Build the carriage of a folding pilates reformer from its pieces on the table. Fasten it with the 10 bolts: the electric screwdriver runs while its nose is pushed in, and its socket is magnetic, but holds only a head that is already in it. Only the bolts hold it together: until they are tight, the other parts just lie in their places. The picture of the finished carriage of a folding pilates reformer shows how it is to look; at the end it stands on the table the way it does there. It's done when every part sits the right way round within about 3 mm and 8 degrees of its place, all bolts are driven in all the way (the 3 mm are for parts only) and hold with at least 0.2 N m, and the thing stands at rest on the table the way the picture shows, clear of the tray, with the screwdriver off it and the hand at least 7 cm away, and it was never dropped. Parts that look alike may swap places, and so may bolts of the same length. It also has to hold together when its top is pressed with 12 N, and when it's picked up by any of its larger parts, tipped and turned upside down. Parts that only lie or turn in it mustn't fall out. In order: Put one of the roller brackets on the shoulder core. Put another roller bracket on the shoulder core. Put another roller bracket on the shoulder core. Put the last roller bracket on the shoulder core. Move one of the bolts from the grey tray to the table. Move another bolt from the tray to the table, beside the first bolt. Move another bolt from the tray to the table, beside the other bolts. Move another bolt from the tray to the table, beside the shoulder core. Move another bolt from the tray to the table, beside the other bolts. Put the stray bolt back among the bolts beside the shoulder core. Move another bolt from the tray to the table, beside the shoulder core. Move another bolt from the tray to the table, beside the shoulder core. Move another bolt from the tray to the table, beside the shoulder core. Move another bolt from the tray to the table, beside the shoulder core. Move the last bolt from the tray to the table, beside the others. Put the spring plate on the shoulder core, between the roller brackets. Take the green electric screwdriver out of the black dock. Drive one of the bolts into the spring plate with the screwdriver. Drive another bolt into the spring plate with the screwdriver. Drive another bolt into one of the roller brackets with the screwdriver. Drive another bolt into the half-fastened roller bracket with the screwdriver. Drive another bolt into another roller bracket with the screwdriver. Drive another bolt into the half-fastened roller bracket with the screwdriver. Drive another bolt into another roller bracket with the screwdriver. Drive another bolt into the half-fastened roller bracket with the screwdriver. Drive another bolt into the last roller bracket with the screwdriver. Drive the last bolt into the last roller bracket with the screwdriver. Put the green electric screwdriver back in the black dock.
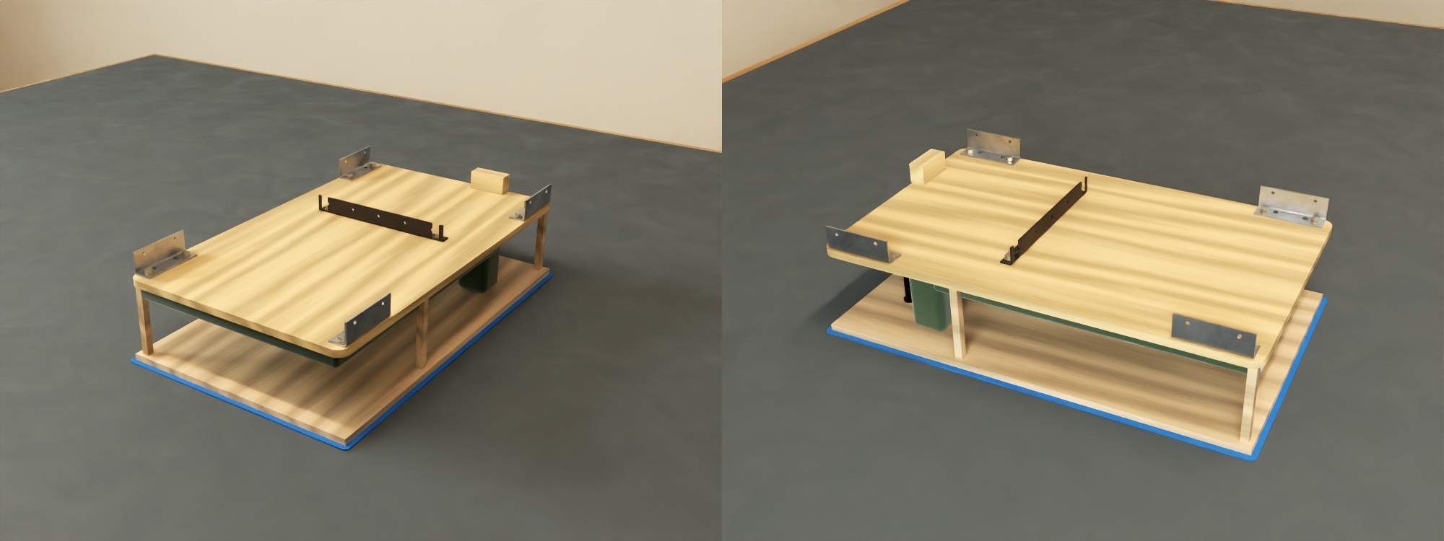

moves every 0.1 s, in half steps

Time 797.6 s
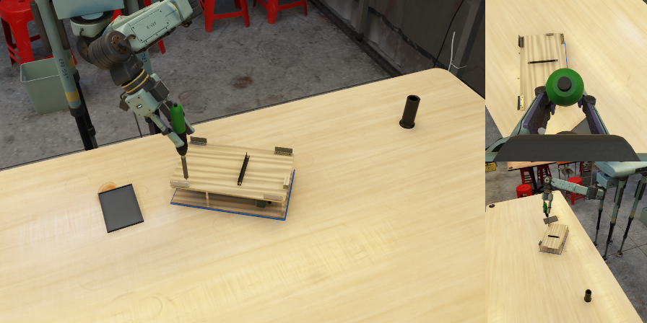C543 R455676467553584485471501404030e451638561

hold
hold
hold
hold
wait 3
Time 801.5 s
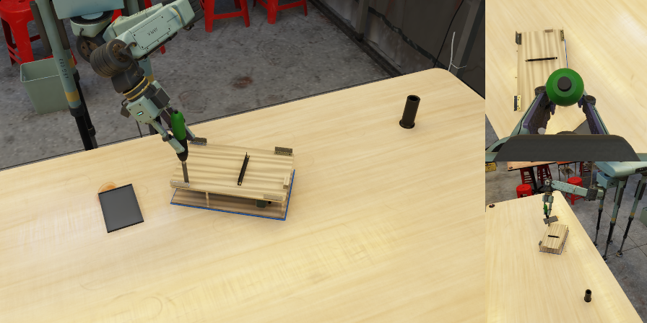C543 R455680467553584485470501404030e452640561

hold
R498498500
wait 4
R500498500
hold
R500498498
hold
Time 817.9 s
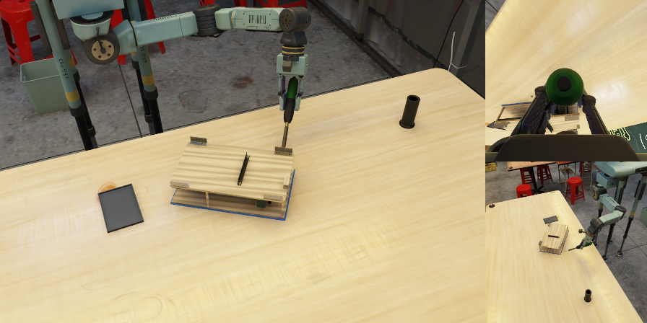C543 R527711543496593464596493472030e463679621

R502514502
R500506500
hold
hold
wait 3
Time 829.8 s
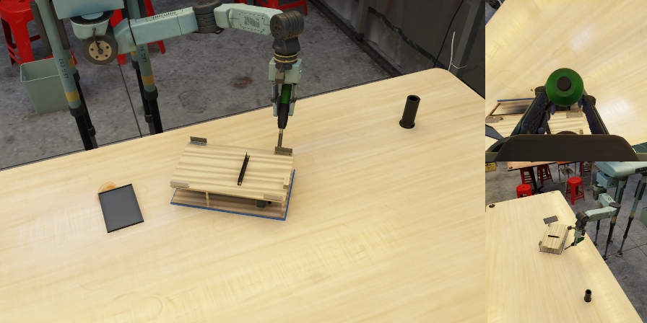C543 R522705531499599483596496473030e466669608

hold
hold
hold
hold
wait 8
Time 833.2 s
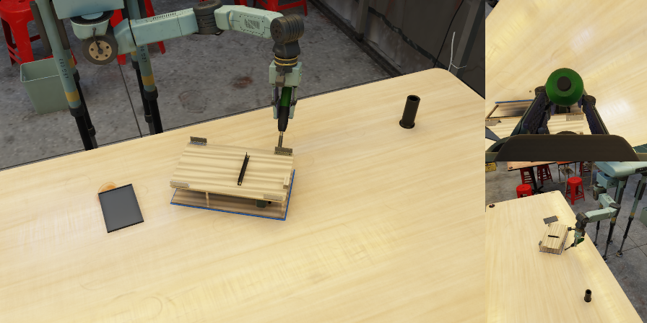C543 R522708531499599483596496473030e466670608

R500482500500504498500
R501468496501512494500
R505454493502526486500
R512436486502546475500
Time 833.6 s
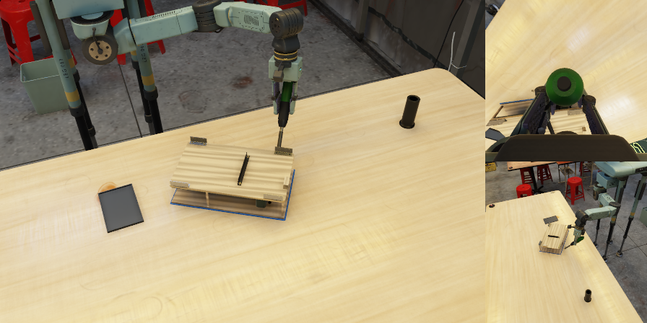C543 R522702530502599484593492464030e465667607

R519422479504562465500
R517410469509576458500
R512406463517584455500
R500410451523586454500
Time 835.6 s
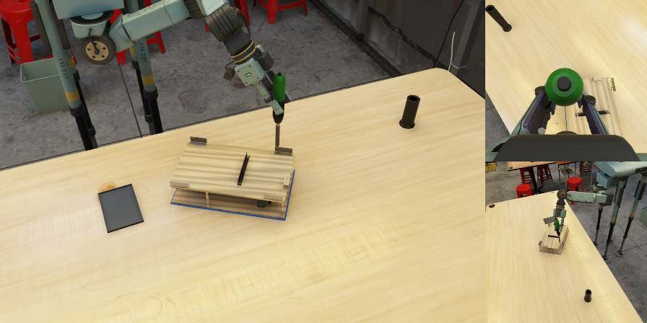C543 R515675497553583485470501404030e461647591

hold
hold
hold
hold
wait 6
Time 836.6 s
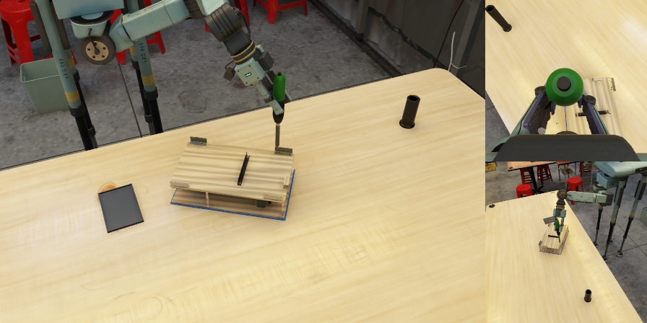C543 R515675497553583485471501404030e461647591

R498498498
R498500498
R496504499
R498508498
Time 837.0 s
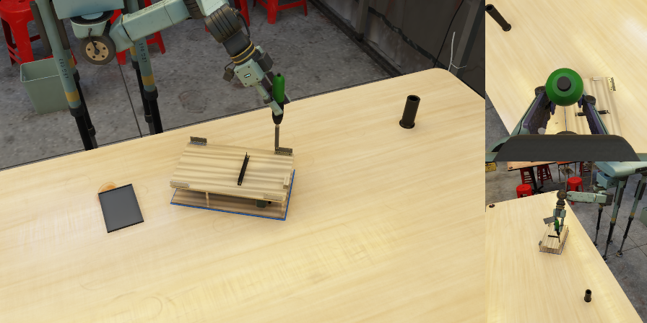C543 R515676497553583485471501404030e461647591

R498510500
R500508500
R500506500
R500506502
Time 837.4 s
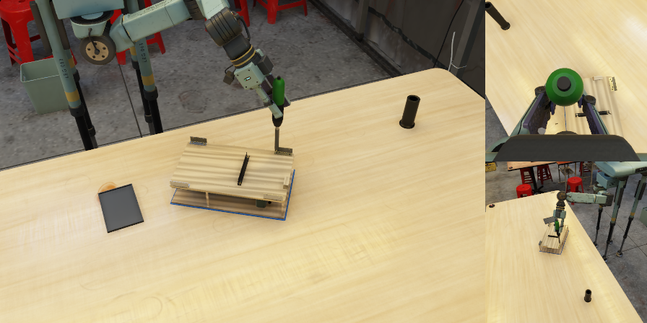C543 R515678497553583485471501404030e461648591

R498506502
hold
R500500502
hold
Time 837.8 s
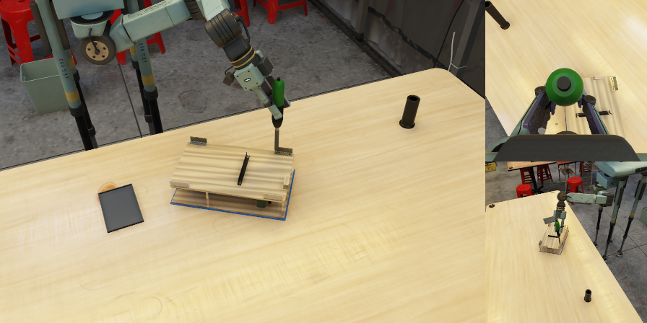C543 R515679497553583485471501404030e462649592

hold
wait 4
R498500500
hold
R500502500
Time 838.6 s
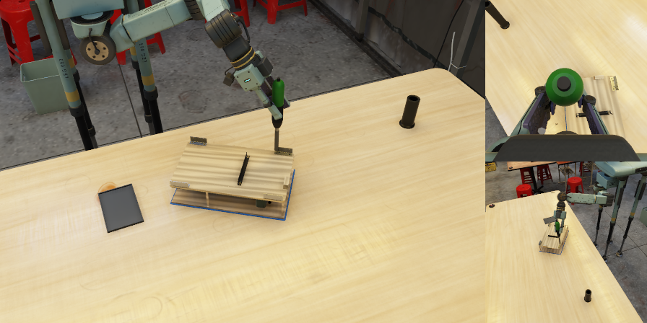C543 R515680497553583485470501404030e462649592

R500504500
R500506500
R500508500
R500506500
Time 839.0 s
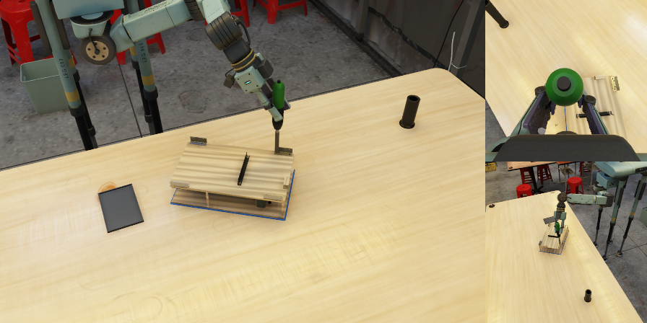C543 R515681497553583485471501404030e462649592

R498504500
R500498500
R500498500
hold
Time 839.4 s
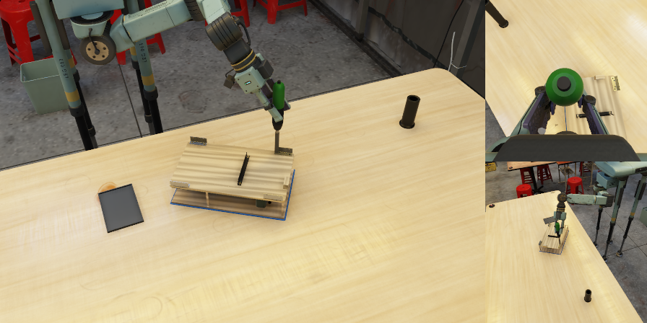C543 R515681497553583485471501404030e462650592

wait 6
R498498500
hold
hold
R500500500
R500504500
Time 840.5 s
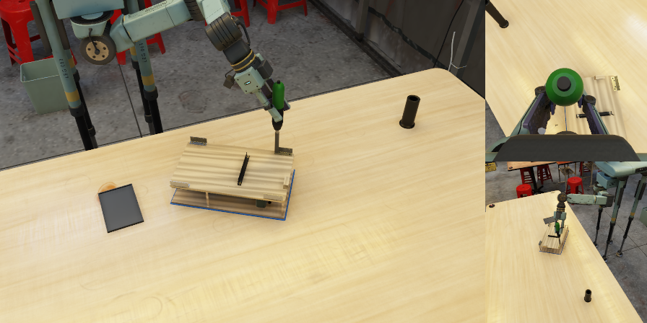C543 R515681497553583485471501404030e462650592

R500506500
R500508498
R500510498
R500510498
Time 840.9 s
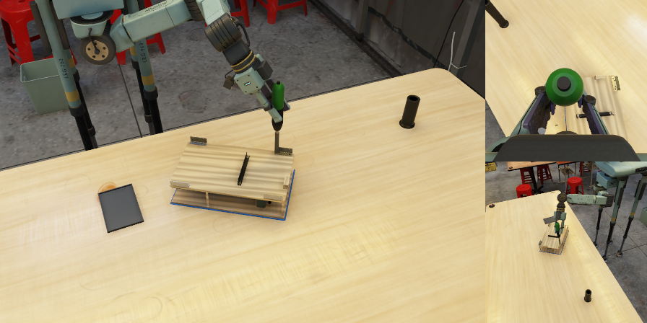C543 R515682497554583485471502404030e462650592

R500512500
hold
hold
hold
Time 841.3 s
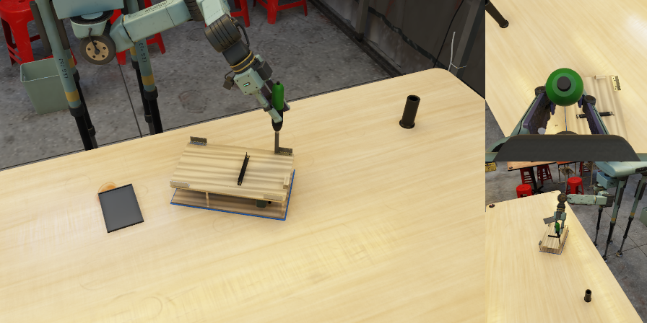C543 R514682497554583485471502404030e462650592

R500510500
hold
hold
R502510498
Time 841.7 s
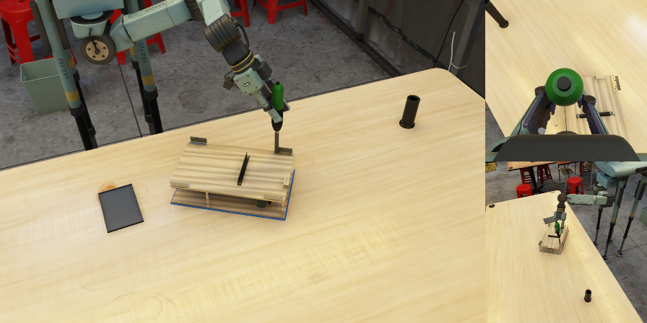C543 R514682497554583485471502404030e462650593

hold
hold
hold
hold
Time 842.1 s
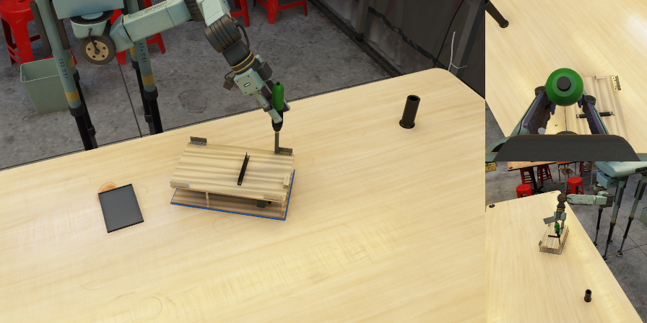C543 R515682497554583485471502404030e462650592

hold
hold
hold
R500510500
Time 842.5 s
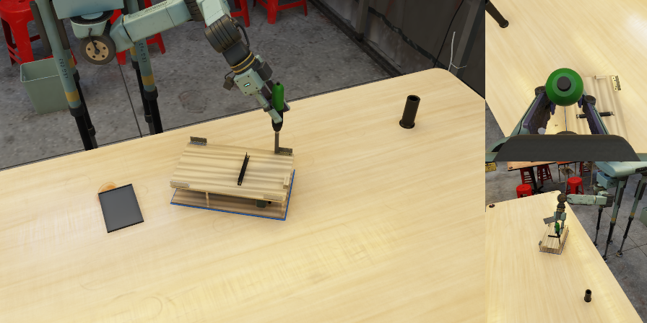C543 R514682497554583485471502404030e462650592

hold
R500510500
hold
hold
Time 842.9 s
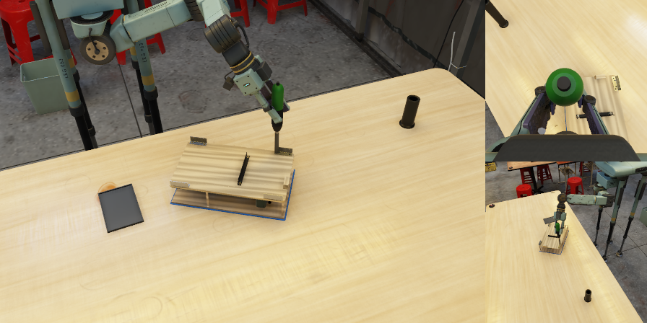C543 R514682497554583485471502404030e462650593

R502512500
hold
hold
R500510498
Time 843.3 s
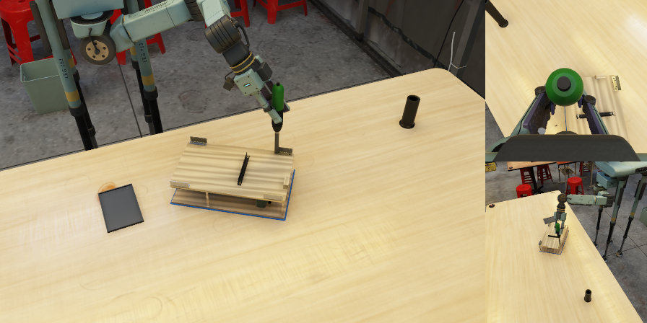C543 R514683497554583485471502404030e462650593

hold
R500510500
hold
hold
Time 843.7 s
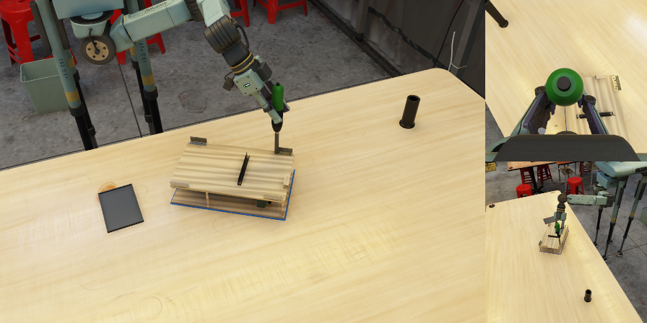C543 R514683497554583485471501404030e462650593

hold
hold
R500512498
hold
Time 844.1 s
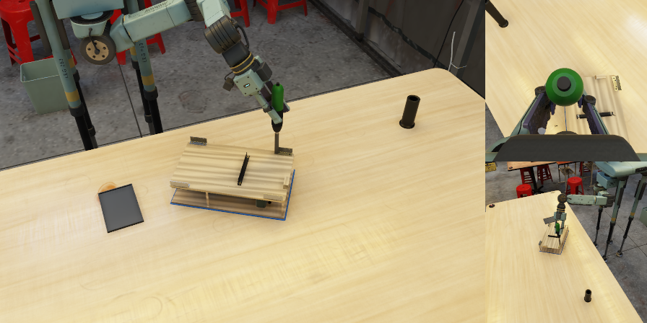C543 R514683497554583485471502404030e462650593

hold
hold
hold
hold
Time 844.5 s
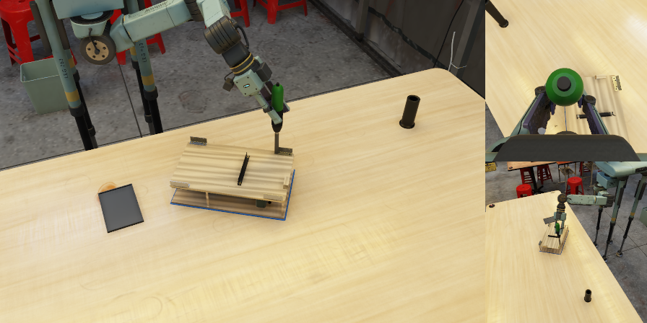C543 R514683497554583485471502404030e462650593

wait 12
R502508500
R502506500
R502502500
R500496500
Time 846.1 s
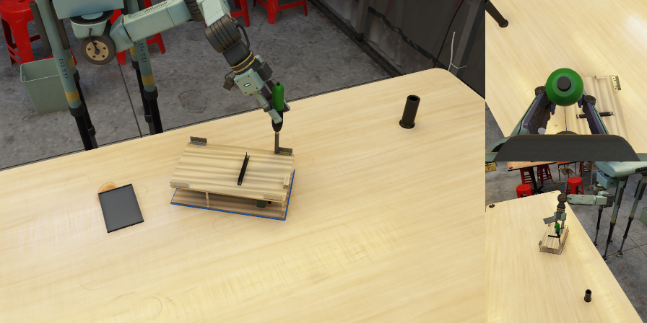C543 R515682497553583485471501404030e462650593

R500488500
R500476498
R499460504498498502500
R502456514494494503500
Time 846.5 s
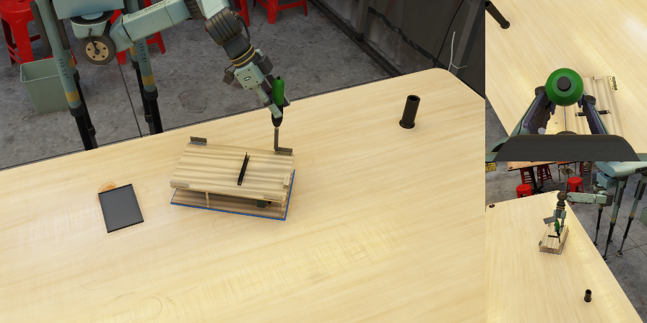C543 R514677497552584485471500404030e461648592

R512462533487486508500
R519470552481476517500
R525480575472464525500
R528498591467452532500
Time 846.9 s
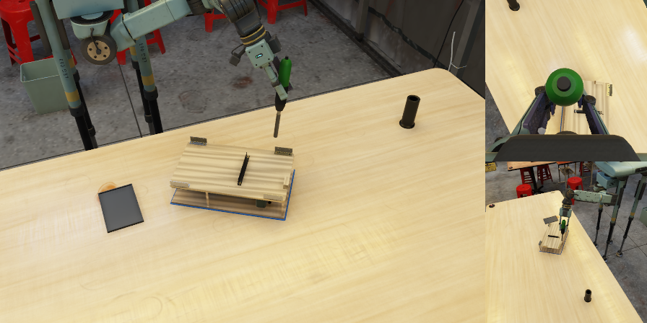C543 R519672509544588481492482402030e461648599

R527520597466444538500
R522540594465438544500
R516562584468434548500
R512582573470430552500
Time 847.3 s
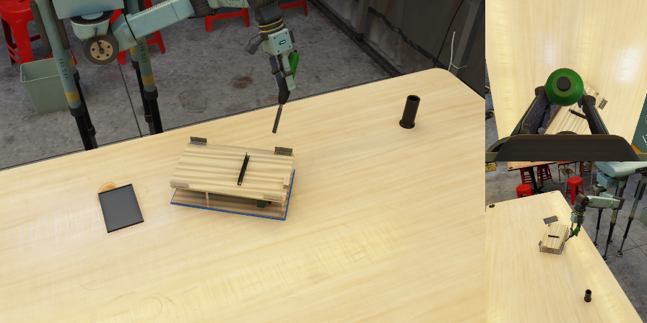C543 R523682528525593474544465417030e462657613

R505598564473428555500
R495606554477426557500
R487598541483430554500
R484582527488442547500
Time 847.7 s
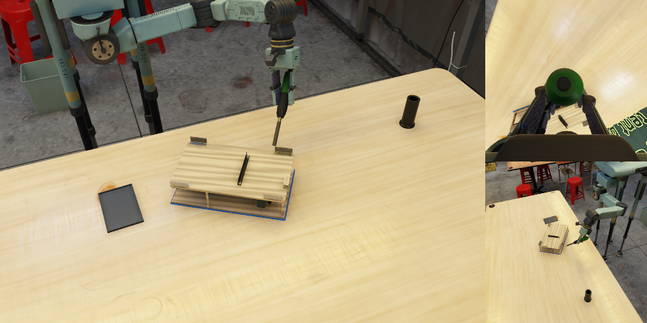C543 R522703538503594466588482457030e462671622

R487562516492458536500
R490544512496474523500
R493528507500486512500
R497512505501494504500
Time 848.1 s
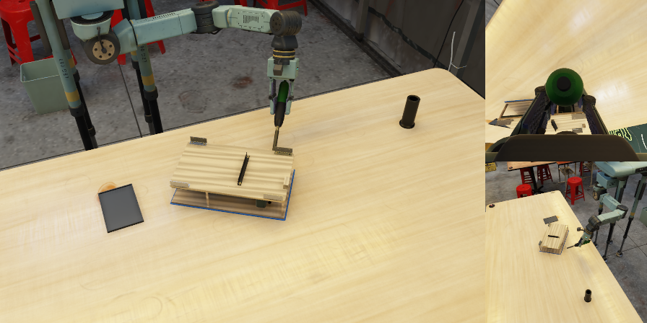C543 R520712540495593464596495473030e462678625

R498504502
hold
hold
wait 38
R497500496
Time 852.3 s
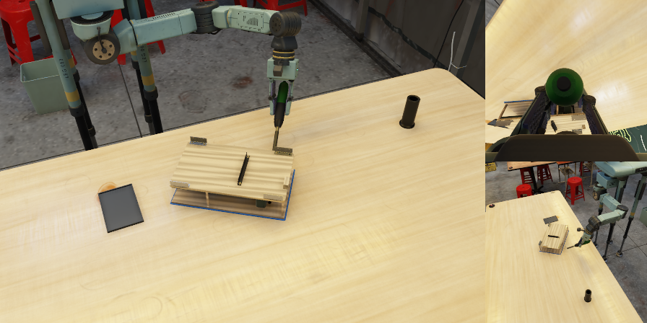C543 R520712540495593464596495474030e462678625

R497502494
R496502490
R496500489
R496500487
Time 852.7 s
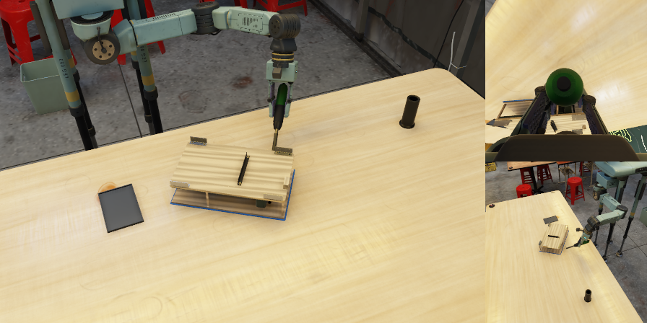C543 R519713538495593464596495474030e462678624

R496500487
R497500484
R497498484
R497498482
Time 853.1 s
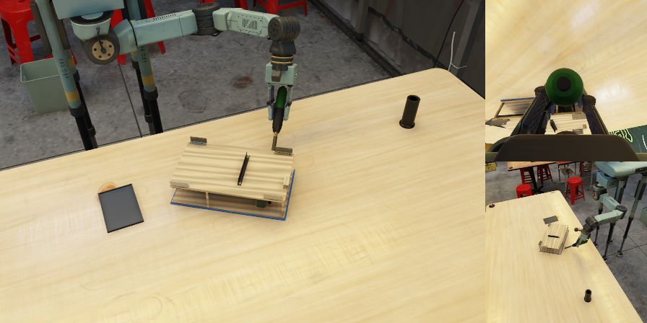C543 R518713535495593464596495473030e462678622

R497496484500502498500
R498498486497502496500
R498498490496506490500
R497500494495514483500
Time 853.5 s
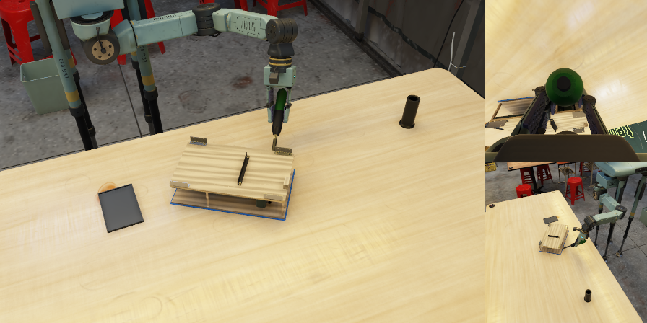C543 R518713532498593463595490470030e463679622

R498502498494520475500
R500502500493522471500
R500502500494518475500
R500500500495510485500
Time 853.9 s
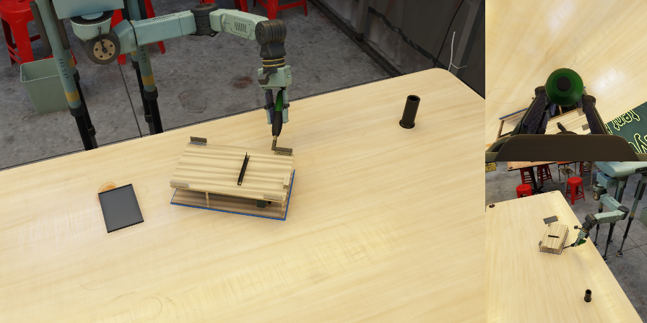C543 R518714532510590458586471459030e460681628

R500502500498500500500
R500504500500490514500
R500504500503482528500
R500504502502476536500
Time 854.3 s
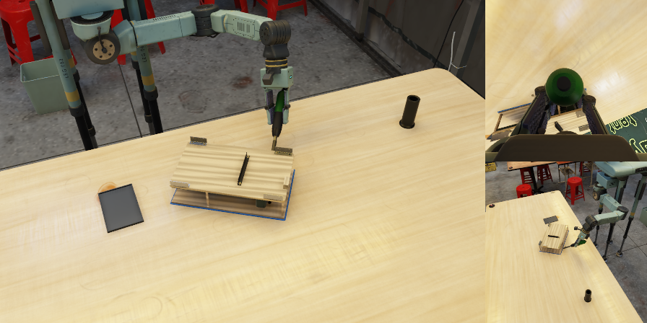C543 R518715532502591459592483466030e461681626

R498504502505472542500
R498502500505470544500
R498500498509470543500
R498498498511470541500
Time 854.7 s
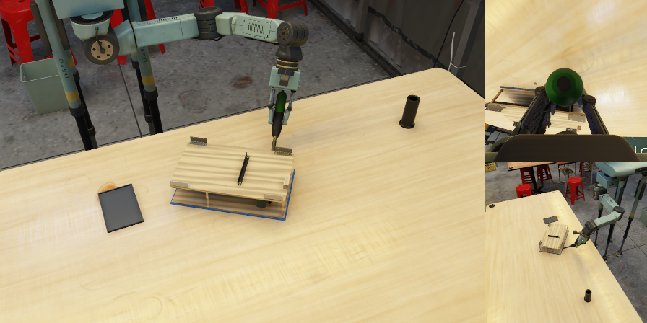C543 R518715533482591462598514486030e464680617

R499496496513470540500
R499496494513472538500
R499496494512478533500
R501496494508484521500
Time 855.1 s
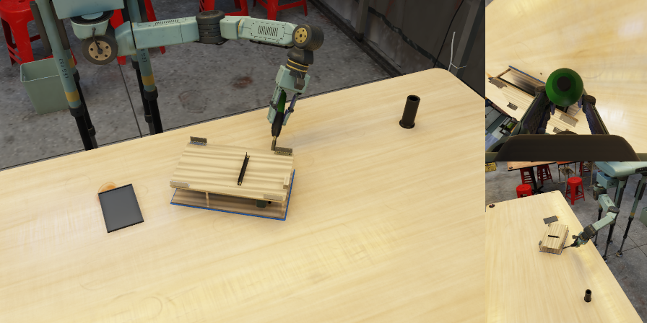C543 R518714532465587465592539504030e467678606

R501496496506490513500
R501496496
R499498496499500496500
R499500496496504489500
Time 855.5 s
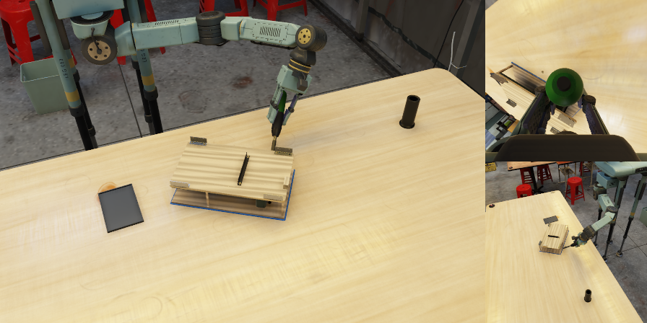C543 R518714532464587467591541507030e467677603

R500502498493510483500
R500502498492516477500
R499500496491520471500
R499500496490522467500
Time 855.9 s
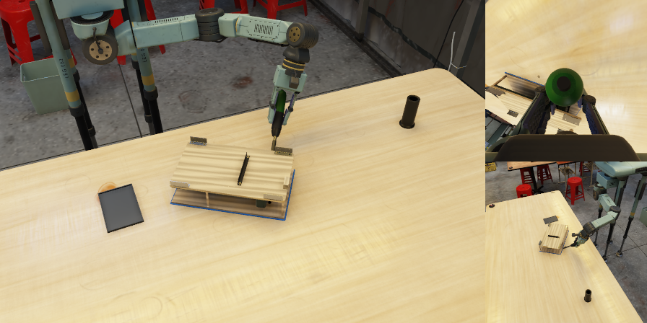C543 R518714532475591466597525494030e466677609

R500500498493522469500
R500498498493518473500
R502496500496516478500
R504492501501512482500
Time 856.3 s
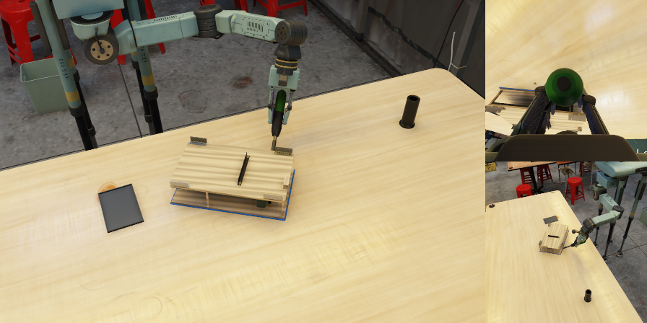C543 R518714532487593466598507481030e464677616

R506484501506510487500
R507474503512508488500
R508468501518508487500
R508464499520508486500
